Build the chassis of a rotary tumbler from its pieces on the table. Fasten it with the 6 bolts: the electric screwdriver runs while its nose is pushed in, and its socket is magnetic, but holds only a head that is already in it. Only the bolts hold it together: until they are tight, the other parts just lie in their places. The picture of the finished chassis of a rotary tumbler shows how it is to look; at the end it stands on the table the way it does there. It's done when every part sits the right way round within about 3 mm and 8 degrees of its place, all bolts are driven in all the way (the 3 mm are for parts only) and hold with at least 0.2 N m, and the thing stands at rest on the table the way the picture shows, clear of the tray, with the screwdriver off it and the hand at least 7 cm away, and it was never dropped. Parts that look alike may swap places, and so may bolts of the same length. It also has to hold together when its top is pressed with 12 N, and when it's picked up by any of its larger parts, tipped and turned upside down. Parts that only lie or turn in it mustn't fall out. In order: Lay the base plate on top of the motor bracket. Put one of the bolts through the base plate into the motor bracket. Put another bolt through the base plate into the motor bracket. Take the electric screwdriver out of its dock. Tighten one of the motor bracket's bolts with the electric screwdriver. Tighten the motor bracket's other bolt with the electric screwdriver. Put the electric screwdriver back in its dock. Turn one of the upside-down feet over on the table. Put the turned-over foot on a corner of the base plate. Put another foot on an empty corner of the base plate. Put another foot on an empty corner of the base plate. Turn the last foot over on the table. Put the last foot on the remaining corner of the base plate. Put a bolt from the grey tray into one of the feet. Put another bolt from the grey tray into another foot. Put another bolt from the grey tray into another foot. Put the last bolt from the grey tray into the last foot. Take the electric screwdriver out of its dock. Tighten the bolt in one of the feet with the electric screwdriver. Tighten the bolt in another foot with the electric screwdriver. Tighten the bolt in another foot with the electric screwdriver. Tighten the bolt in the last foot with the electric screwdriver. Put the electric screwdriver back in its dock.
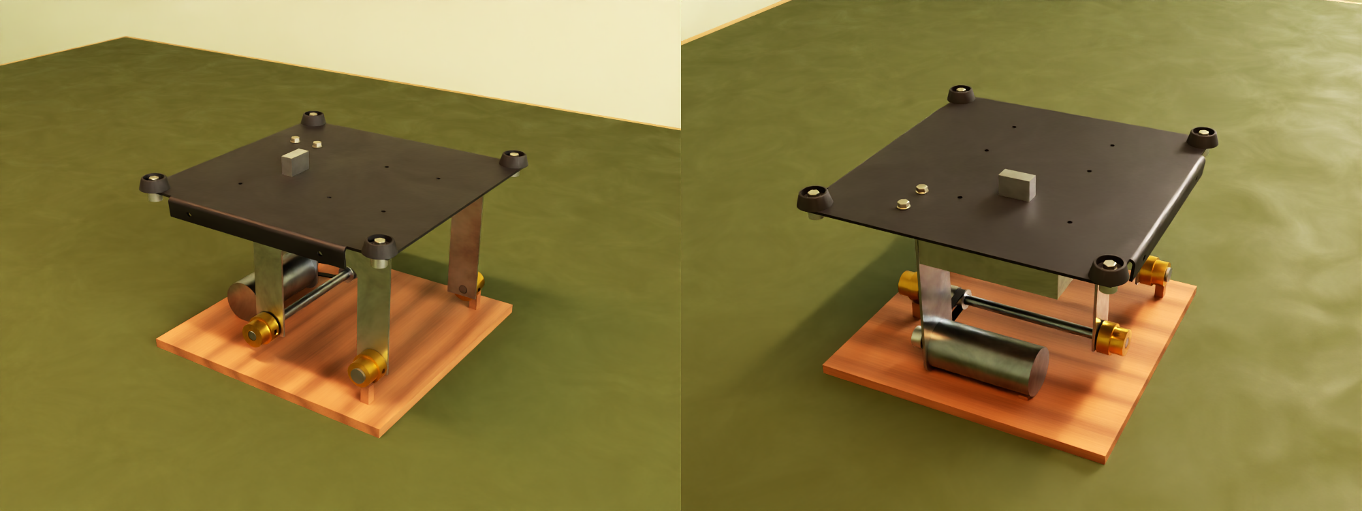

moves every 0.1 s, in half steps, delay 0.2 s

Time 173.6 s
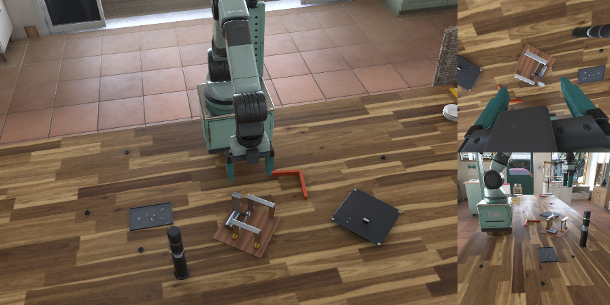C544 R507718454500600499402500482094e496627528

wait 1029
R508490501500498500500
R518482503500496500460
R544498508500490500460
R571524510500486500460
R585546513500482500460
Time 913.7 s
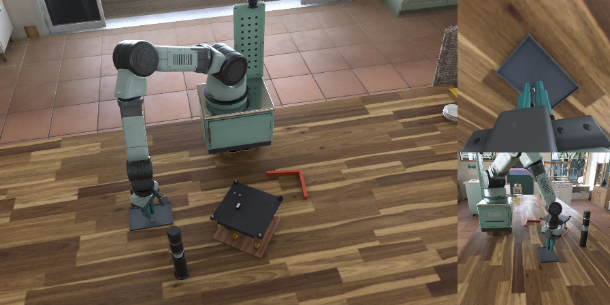C544 R422795482495600503543499590010e428665520

hold
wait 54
R500504500
R498510498
R498512498
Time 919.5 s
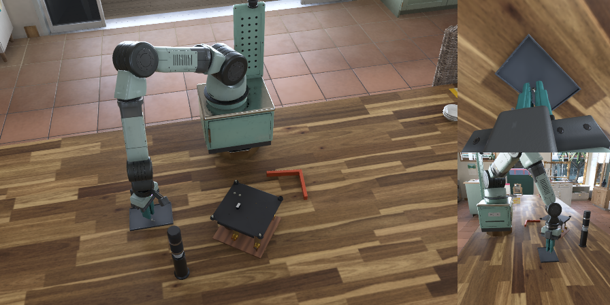C544 R422795482495600503543500590010e428665520

R498512498
R498510498
R500510498
R500510498
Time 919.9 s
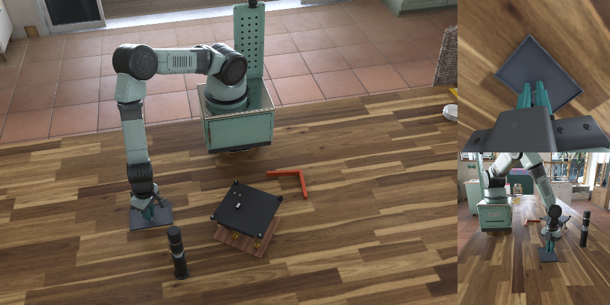C544 R421798481495600503543499590010e428668519

R500512500
R500510500
R500506500
hold
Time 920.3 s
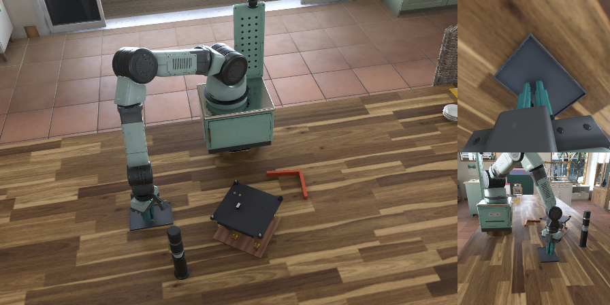C544 R421800481495600503543499590010e428670518

hold
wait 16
R500500500500500498490
hold
hold
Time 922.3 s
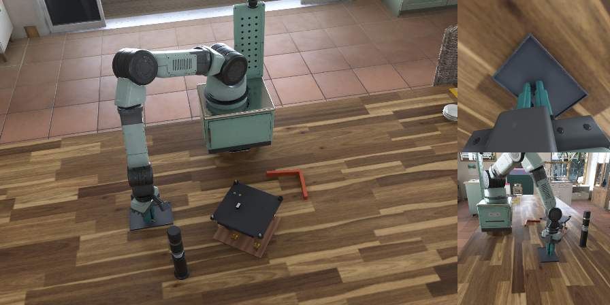C544 R421800481495600503543499590010e427670518

R500500498
hold
hold
hold
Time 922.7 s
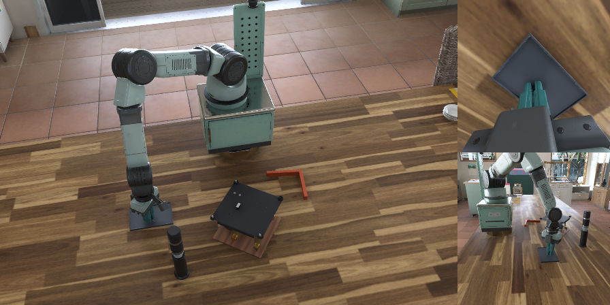C544 R421800481496600503543499590006e427670518

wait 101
R502494500500500502500
R506478499500498504500
R519462494501492508500
R539452485507486517500e573448466
R560446479510478525500
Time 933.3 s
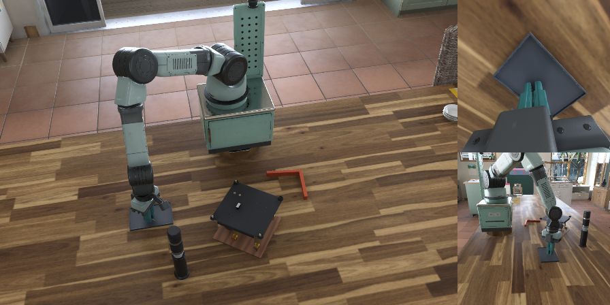C544 R422797481494600503542500591006e430665517

R572444474512474529500
R576446474509472533500
R579448472507472535500
R581450473505472533500
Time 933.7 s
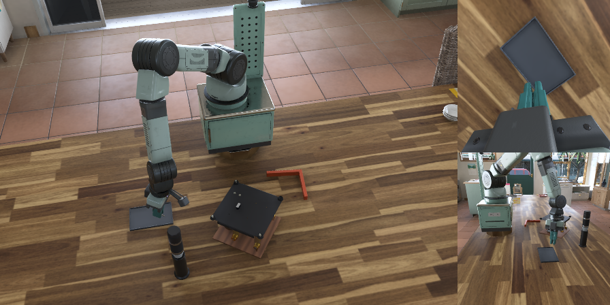C544 R435785476474596507525500597006e455654507

R583452473505470533500
R584454475503468532500
R588454477500468530500
R590456481498468528500
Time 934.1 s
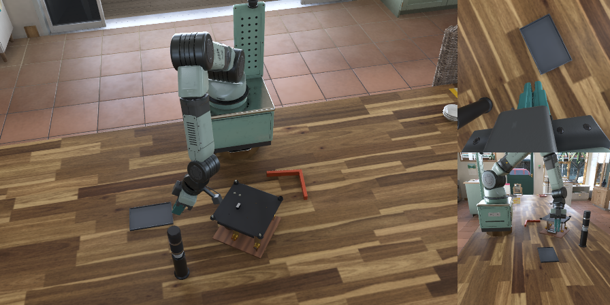C544 R453774470450587501503500600006e480649503

R593460488496468526500
R593464492496468524500
R597464496494466522500
R598468502495466518500
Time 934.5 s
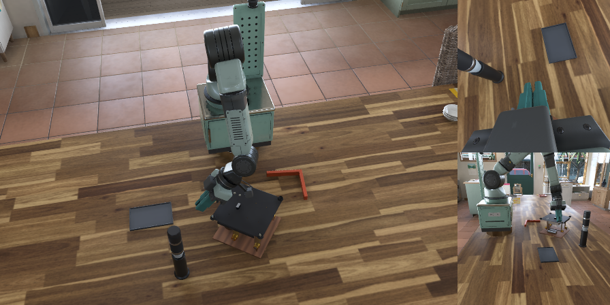C544 R473765466435575485478501598006e499646505

R598472508495466516500
R601474510493466513500
R599478516493466511500
R600482522495464508500
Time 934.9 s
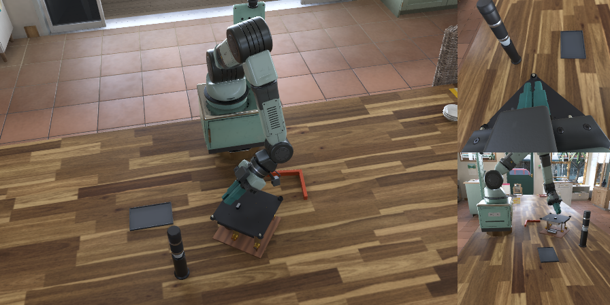C544 R495758467432564464454500589006e514645510

R600486528496462506500
R598492528496464504500
R590498528498468504500
R578508525498472504500
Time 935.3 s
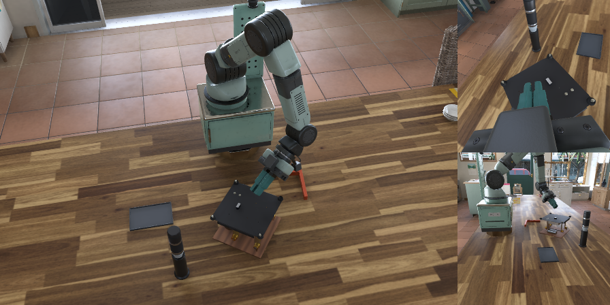C544 R516754472441559444431501573006e525644516

R547518516498484502500
R521520508500492500500
hold
R500504500
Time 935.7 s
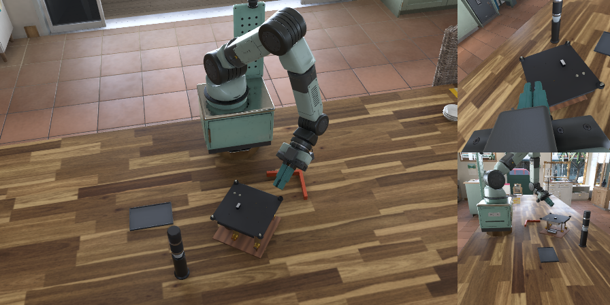C544 R531756476450557434420500560006e532647518

hold
hold
R500500500
hold
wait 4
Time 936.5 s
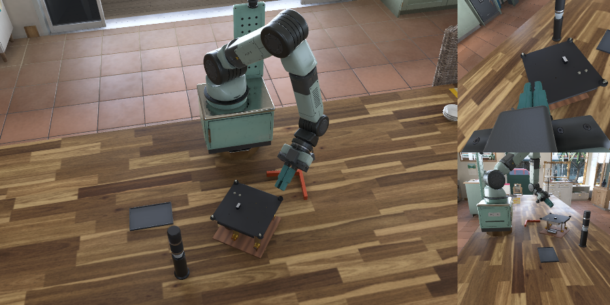C544 R531757476451557434420500560006e533647518

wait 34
R500502500496500504500
R502506502487500509500
R504512504477500516500
R503516506468500523500
R503518506466500525500
R505518506470500522500
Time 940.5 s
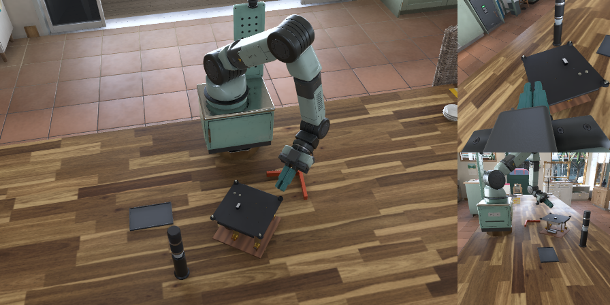C544 R531759476446544428420500560006e543657517

R503516506479500516500
R502514504485500511500
R502512500489500507500
R502512500494500505500
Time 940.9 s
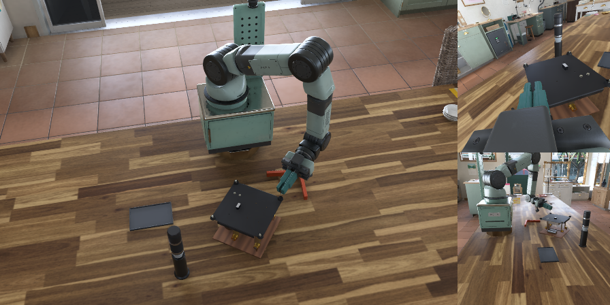C544 R532762478442521421420500560006e554671518

R500510500
R500510502
R500508500500500500500
R500504500
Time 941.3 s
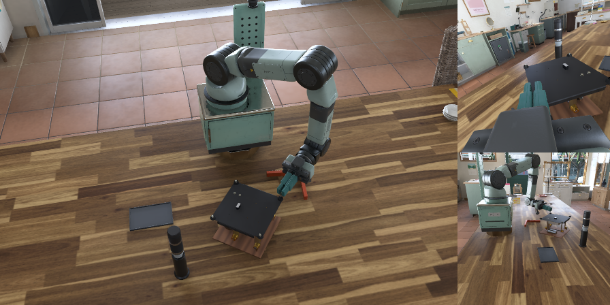C544 R532765478441516421420500560006e557676518

R500502500
hold
hold
hold
hold
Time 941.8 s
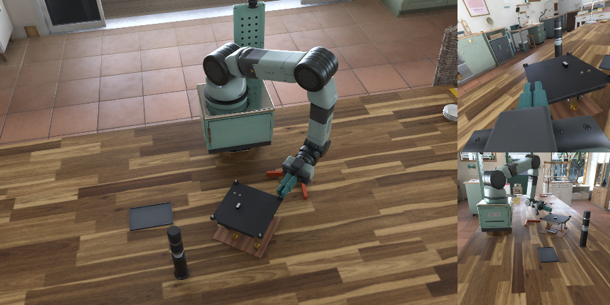C544 R532766478441516421420500560006e557676518

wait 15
R500502500
hold
R500502500
R500502500
R500504500
hold
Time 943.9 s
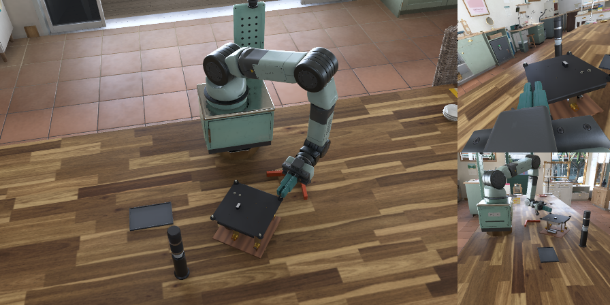C544 R532766478441516421420500560006e557677518

R500502500
hold
hold
hold
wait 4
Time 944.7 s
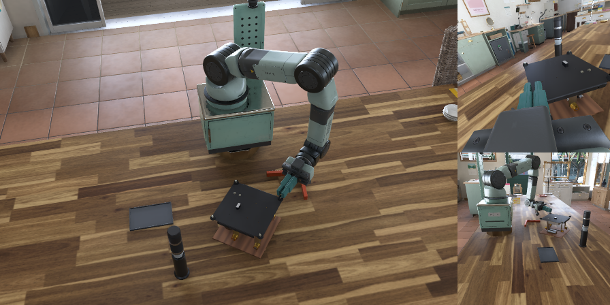C544 R533767478441515421420500560006e557677518

hold
Re518498524
hold
hold
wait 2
